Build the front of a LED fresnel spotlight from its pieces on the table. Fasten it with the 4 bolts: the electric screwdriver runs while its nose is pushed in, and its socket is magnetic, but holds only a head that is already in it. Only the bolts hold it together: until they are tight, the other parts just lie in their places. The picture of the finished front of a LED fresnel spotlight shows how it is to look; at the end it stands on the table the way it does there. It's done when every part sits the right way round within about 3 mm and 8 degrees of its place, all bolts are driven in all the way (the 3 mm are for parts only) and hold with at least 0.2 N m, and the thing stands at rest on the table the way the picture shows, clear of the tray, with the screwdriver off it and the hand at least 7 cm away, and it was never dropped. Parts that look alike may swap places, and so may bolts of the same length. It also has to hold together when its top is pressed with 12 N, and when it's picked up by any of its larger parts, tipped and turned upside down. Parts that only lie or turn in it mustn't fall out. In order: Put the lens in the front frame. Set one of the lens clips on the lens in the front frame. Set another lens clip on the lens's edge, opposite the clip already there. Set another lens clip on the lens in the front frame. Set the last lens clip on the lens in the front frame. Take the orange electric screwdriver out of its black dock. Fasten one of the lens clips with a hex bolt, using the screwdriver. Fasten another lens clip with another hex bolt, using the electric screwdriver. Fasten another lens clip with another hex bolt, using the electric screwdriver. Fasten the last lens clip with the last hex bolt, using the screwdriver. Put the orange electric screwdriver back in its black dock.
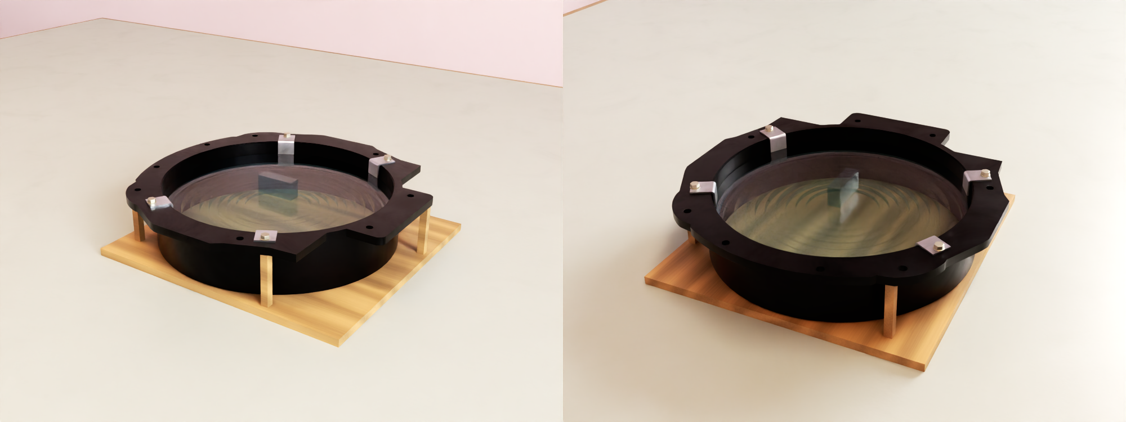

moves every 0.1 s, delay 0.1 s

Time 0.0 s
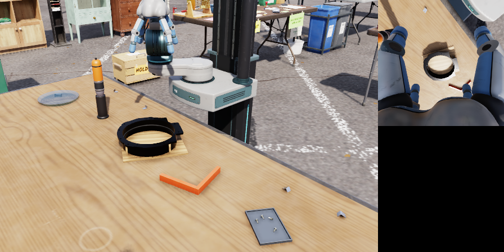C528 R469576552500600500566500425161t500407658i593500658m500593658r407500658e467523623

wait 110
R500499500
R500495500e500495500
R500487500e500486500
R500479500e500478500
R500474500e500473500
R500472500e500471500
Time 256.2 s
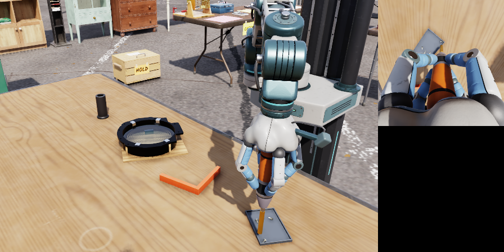C528 R543612397497600498400497494028t500477657i525500656m500524657r477500657e554532468

R529503515488514515500t499521489i459506468m496455465r544505466
R530505515488515516500t499521490i459506469m496455465r544505467
R531506514487514515500t499521489i459506468m496455465r544506466e533496515
R530508514485514514500t499521489i459506468m496455465r544506466
R528510514485513514500t499521490i459506469m496455465r544506467
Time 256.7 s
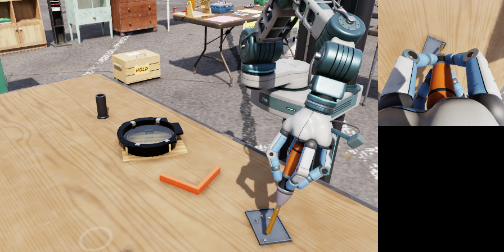C528 R558614403470593481406474521028t500477657i525500656m500524657r477500657e570524479

R528513513485511514500t499521490i459506469m496455465r544506467
R527515512485509514500t499521490i459506469m496455465r544506467
R523517513487506515500t499521490i459506469m496455465r544506467
R520519512489503515500t499521490i459506469m496454465r544506467
R518520510490501515500t499521489i459506469m496455465r544506467
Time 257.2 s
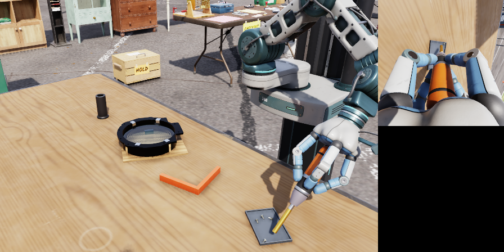C528 R569620409446577467419462545028t500477657i525500656m500524657r477500657e590530480

R514518509491500514500t499521489i459506468m496455465r544506467
R510514507493499511500t499521490i459506469m496455466r544506468
R506509504496500507500t499521490i459506469m496455466r544506468
R502503502498500503500t499521490i459506469m496455466r544506468
Rt499521489i459506468m496455465r544506467
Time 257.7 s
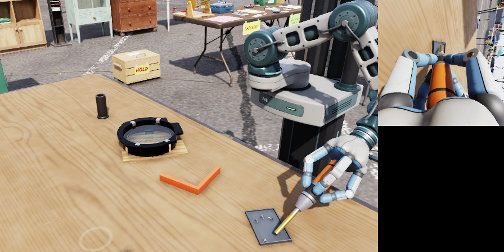C528 R577630413429555457430452553028t500477657i525500656m500523657r477500657e607544478

R500499501t499521489i459506468m496455465r544506467
Rt499521490i459506469m496455466r544506468
Rt499521490i459506469m496455466r543506468
Rt499521490i459506469m496455466r544506468
Rt499521489i459506469m496455465r544506467
Rt499521489i459506469m496455465r544506467
Rt499521489i459506469m496455465r544506468
Rt499521490i459506469m496455466r543506468
Rt499521490i459506469m496455466r543506468
Rt499521489i459506469m496455465r544506467
Rt499521489i459506469m496455465r544506467
Rt499521489i459506469m495455465r544506467
Rt499521489i459506469m495455466r543506468
Rt499521489i459506469m495455466r543506468
Rt499521489i459506469m495455465r544506467
Rt499521489i459506469m495455465r544506467
Rt499521489i459506469m495455465r544506467
Rt499521489i459506469m495455466r543506468
Rt499521489i459506469m495455466r543506468
Rt499521489i459506469m495455465r544506467
Rt499521489i459506469m495455465r544506467
Rt499521490i459506470m495455466r544506468
Rt499521489i459506469m495455466r543506468
Rt499521489i459506469m495455465r544506467
Rt499521489i459506469m495455465r544506467
Rt499521490i459506470m495455466r544506468
Rt499521489i459506469m495455466r543506468
Rt499521490i459506470m495455466r544506468
Rt499521489i459506469m495455465r544506467
Rt499521489i459506469m495455465r544506467
Rt499521490i459506470m495455466r543506468
Rt499521489i459506469m495455466r543506468
Rt499521489i459506469m495455465r544506467
Rt499521489i459506469m495455465r544506467
Rt499521490i459506470m495455466r544506468
Rt499521489i459506470m495455466r543506468
Rt499521490i459506470m495455466r544506468
R499499500498502499500t499521489i459506469m495455465r544506467
